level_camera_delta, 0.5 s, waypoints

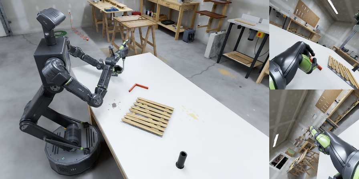R -78 545 1340, -16 -10 98, 98 -12 15, 0, tips 68 93 79, 22 40 73, 5 35 66, -12 32 63, -28 42 72. L -96 827 1370, 55 23 -80, -83 26 -50, 0, tips 18 -36 106, 18 -58 108, 7 -44 74, -10 -40 66, -22 -39 59. Base. Camera 942, 2 59 81, 100 -4 0

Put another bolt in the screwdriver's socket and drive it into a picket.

R496492498500492500501t496502500i499501495m500503496r500502496l500500499 L471532582528509525500t500500500i500500500m500500500r500500500l500500500 B500500500
